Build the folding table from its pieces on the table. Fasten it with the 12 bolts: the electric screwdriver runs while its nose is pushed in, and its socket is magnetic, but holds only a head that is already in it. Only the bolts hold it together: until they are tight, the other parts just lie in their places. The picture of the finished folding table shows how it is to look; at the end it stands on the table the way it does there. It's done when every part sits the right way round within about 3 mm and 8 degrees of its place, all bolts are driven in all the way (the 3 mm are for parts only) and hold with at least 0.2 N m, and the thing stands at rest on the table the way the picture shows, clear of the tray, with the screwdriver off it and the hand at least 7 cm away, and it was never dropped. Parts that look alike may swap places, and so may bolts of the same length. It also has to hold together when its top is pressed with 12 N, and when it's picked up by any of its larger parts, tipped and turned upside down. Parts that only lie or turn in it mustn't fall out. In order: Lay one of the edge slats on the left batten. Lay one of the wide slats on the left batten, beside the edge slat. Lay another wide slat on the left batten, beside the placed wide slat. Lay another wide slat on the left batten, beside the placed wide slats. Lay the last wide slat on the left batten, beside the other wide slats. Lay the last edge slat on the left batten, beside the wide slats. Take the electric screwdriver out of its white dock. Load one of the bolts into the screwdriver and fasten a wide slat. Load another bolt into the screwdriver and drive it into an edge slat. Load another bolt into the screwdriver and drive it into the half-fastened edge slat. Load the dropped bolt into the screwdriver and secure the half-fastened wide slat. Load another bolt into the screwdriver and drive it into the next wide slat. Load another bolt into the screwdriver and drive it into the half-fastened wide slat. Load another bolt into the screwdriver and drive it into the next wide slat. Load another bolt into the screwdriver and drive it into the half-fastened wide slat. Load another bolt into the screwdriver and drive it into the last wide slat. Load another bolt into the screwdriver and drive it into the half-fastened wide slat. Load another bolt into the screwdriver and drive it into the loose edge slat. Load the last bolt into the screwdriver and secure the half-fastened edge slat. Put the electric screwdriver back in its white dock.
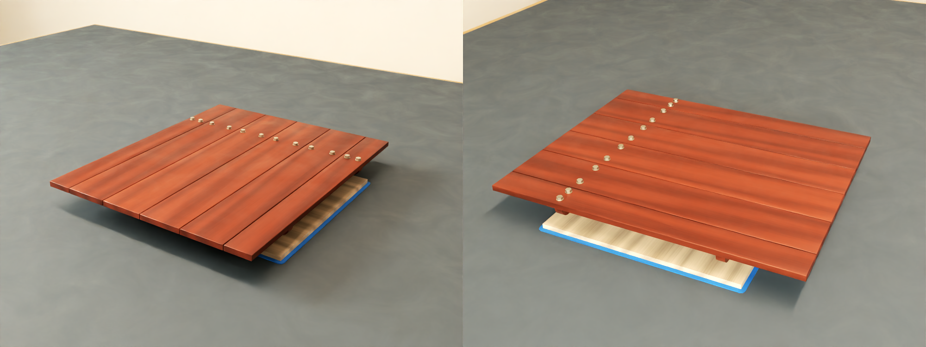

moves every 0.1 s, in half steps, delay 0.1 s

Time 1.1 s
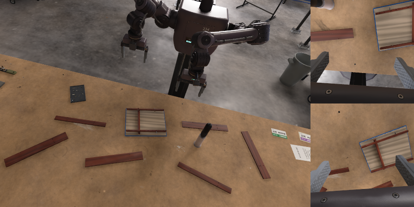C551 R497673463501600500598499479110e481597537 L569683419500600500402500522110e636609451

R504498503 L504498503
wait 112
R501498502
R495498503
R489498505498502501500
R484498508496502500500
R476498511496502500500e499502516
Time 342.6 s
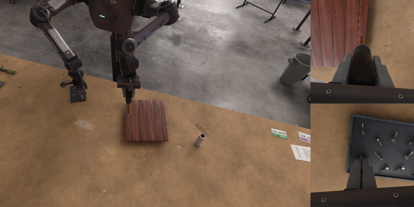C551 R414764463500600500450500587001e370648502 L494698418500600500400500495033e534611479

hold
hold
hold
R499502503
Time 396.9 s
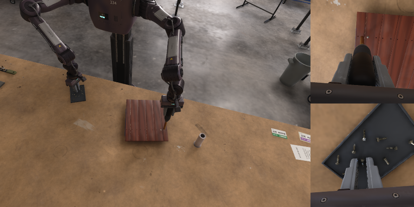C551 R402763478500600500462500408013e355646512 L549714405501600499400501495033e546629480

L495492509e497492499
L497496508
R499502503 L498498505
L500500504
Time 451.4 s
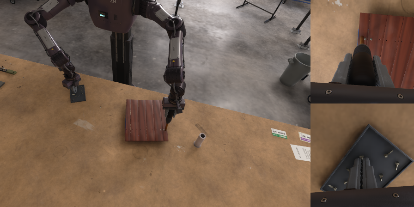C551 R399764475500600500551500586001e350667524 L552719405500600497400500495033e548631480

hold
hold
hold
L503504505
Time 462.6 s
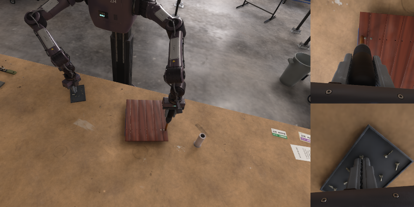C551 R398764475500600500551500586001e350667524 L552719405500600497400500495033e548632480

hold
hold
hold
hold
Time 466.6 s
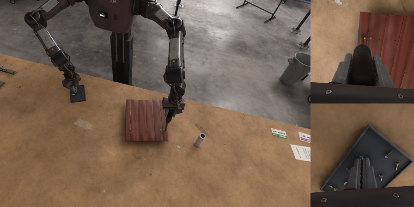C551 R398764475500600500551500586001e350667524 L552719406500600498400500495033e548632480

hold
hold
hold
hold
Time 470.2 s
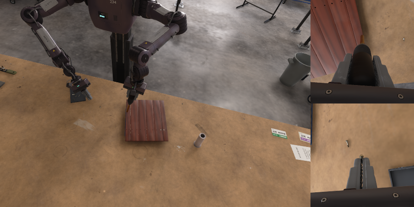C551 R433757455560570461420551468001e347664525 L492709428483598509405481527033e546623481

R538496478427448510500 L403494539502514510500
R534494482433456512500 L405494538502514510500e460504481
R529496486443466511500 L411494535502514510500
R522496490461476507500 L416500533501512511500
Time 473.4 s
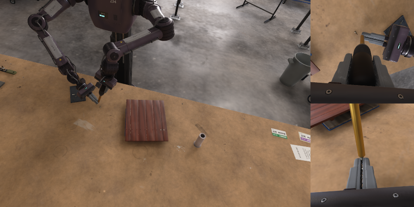C551 R443756448574547452446500416001e354669521 L454716442473595515415469542033e532629474

L503500507498504501500
L504500505497516504500
L503500501494526505500
L500500500491530504500
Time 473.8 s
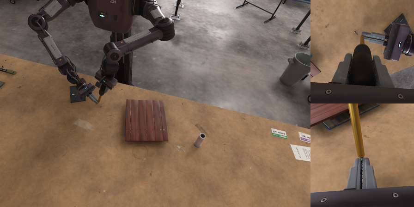C551 R443756449574547452446500416001e354669521 L455716443472595516419468550033e533628474

L498498501491530504500
L496498502491530504500e486488498
L495498503491530504500
L495496504492530506500
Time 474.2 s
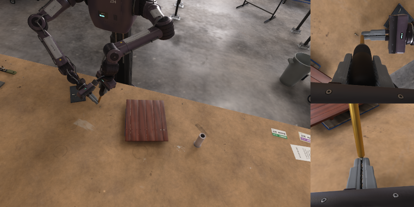C551 R443756448574547452446500416001e354669521 L454716442473595516434470569033e531626474

L498496505490528507500
L499498507490528507500
L501498506493530508500
L501500506493530508500
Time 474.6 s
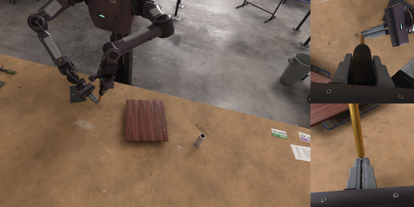C551 R443756448574547452446500416001e354669521 L454716443474595515453474584033e531624474

L501500506493534508500
L499500503489546510500e487488500
Re507498492 L497500504485558511500
L497500504482568513500
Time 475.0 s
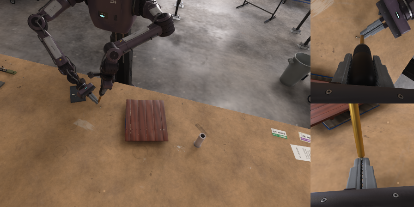C551 R444756448574547452446500416001e354669520 L454717442473595515483480597033e530621475

L499498503480574514500
L500500504480576514500
L500498504480576514500
L500498504479572512500e488496499
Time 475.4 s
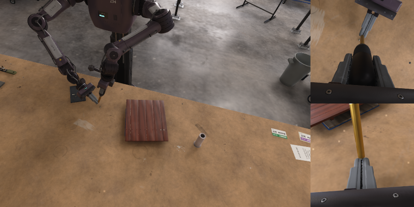C551 R443756448574547452446500416001e354668520 L454717442473595515546499589033e529618475

L500500504483564510500
R501496502 L500500504490542507500
L500498504495522504500
hold
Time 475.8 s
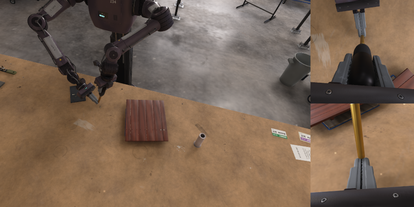C551 R443756448574547452446500416001e354668520 L454717442473595515573510567033e528616475

hold
hold
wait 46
R500498500500500500514
R500498500500500500511
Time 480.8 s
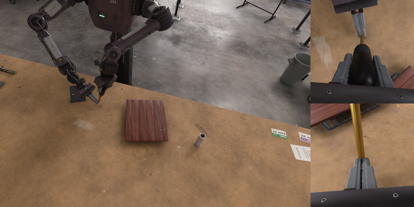C551 R443756448574547452446500416001e354668520 L454717442473595515573510567033e528616475

R501498502
hold
hold
L501498502
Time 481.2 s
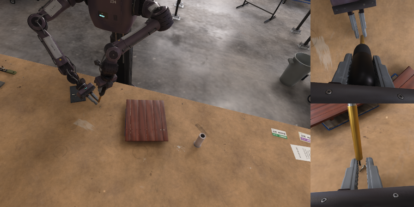C551 R443756448574547452446500416012e354668520 L454717443473595516574509567033e528616475

L501496502
R498496505 L503490501
R493490508 L506484499
R487484510501500502500 L519478493501492497500
R486478513506502504496 L532476487503482496500
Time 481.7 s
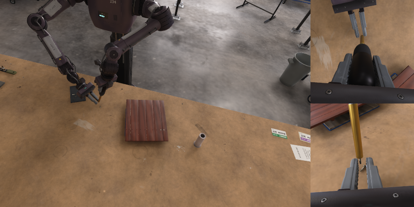C551 R442754449574547452446500416012e352666521 L455715442473595516573509568033e529615476

R489478510519508511500 L547480482506470493500e526508503
R494486507533514520500 L565486478508458489500
R507500501552522531500 L578492472509448487500
R515514499563532541500 L583496470510442484500
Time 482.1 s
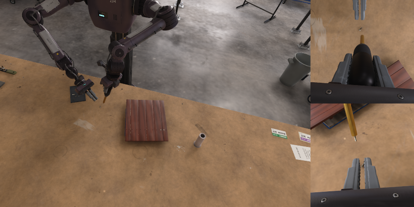C551 R441752451561568460436513424007e352657517 L470712436476596513548500588033e537617478

R515518495565540549500 L586494471510440484500
R512518497563544554500 L587492473509440487500
R510512498553542552500 L584492472507440488500
R511508499542538547500 L583494470507440486500
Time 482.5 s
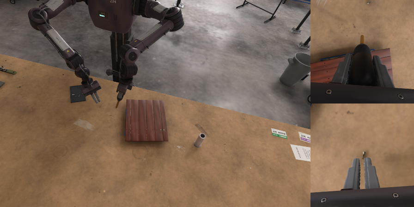C551 R444756449520597486412512455007e378652500 L489711429481598510502490599033e544618481

R508504503530528535500 L578496472507442486500
R507500506517518523500 L573496472506444489500
R501500506508510512500 L574496474504444489500e505504502
L578494474503442488500
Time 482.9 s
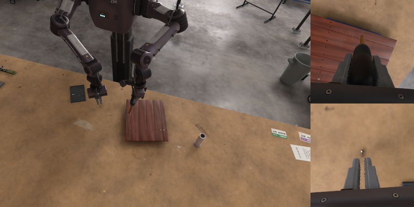C551 R446757449501600499405501470007e398653497 L505711423486599508463487592033e548620482

L582494473503440488500
R499498503 L585496474501438488500
L586496471501438488500
L585494469500438491500
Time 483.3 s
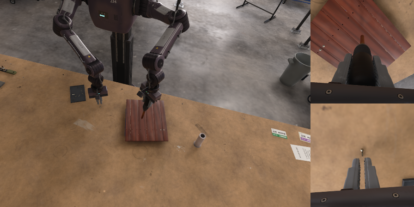C551 R446757449500600500405500470007e399653497 L526711415492600504420491559033e550622483

L579492472498440492500
L578492472498440490500
L571496473498444492500
L564500477499450494500
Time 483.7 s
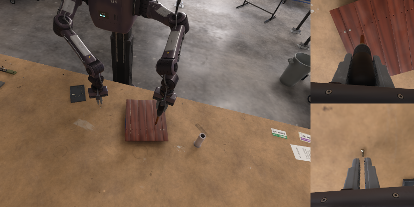C551 R446757449500600500405500470007e399653497 L544711408497600501402497517033e548625481

L550504483497462495500
L533506491497474495500
L515504499498486496500
L502502504e482506491
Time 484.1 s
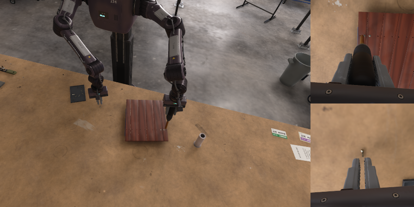C551 R446757449500600500405500470007e399653497 L553712404500600500400500496033e544629478

L498500505
hold
L497498508
hold
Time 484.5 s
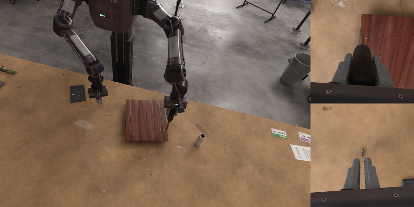C551 R446757449500600500405500470007e399653497 L553713404500600500400500495033e544629478

hold
hold
hold
hold
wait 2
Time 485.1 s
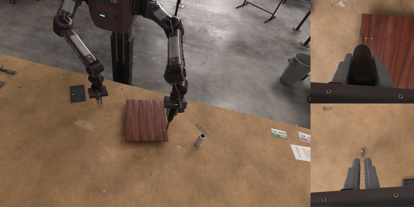C551 R446757449500600500405500470007e399653497 L553713404500600500400500495033e544629478

hold
hold
hold
hold
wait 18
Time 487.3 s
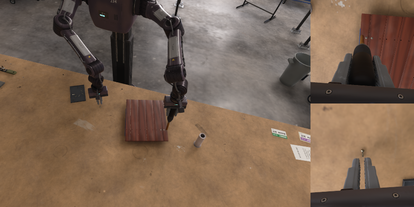C551 R446757449500600500405500470007e399653497 L553713404500600500400500495033e544629478

hold
hold
hold
hold
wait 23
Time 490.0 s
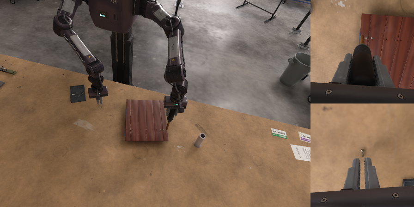C551 R446757449500600500405500470007e399653497 L553713404500600500400500495033e544629478

hold
hold
hold
hold
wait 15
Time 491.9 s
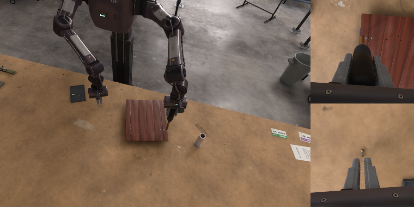C551 R446757449500600500405500470007e399653497 L553713404500600500400500495033e544629478

hold
R497502504 L497496512
R497506504500504500500 L497498517
R497512504500506500500 L496500515
R497518504500508500500 L497500512
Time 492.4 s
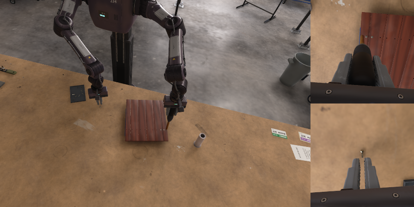C551 R445759449500600500404500473007e400654497 L552714405500600500400500495033e546628480

R497520504499508498500 L497500508
R498518505499506498500 L498500505
R495516504 L498500505
R497514504 L498500505
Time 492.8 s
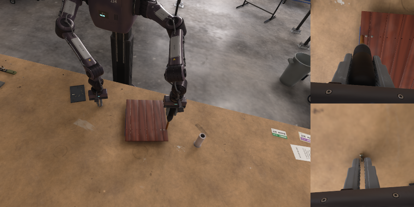C551 R445763449501600500403501477007e401657498 L552715405500600500400500495033e547629480

R497508504
R497502504
R497500504
hold
hold
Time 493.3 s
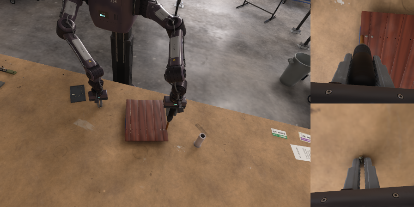C551 R445764449501600500403501477007e401658498 L553715405500600500400500495033e546629480

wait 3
R497500504500500500493
L498498505
L498500505
L498502505
L498502505
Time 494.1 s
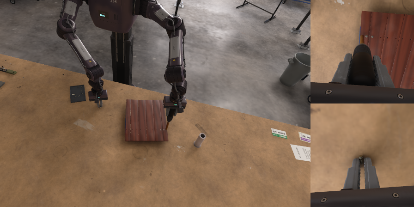C551 R445764449500600500403500477002e402658498 L553716405500600500400500495033e546629480

L498504505
L498504505
L499508507
L499510507
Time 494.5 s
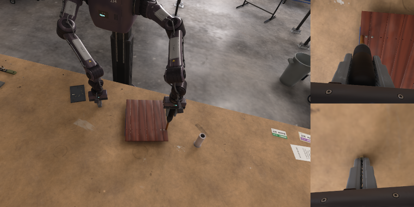C551 R445764449501600500403500477001e402658498 L552717406500600500400500495033e546630479

L498512505
L498512505
hold
hold
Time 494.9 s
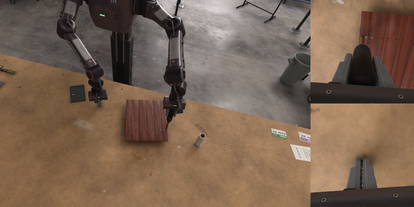C551 R445764449501600500403500477001e402658498 L552717406501600499400501495033e546630479

hold
L499510507
hold
L498510505
